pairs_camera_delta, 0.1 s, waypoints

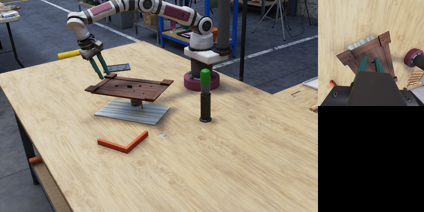R -224 -130 1411, 34 74 58, 71 -61 37, 22. Camera 667, -6 -89 -45

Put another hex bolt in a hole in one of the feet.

position x=-16 y=-10 z=+21 rotation rx=-3.6 ry=-5.3 rz=-3.0 grip=-4
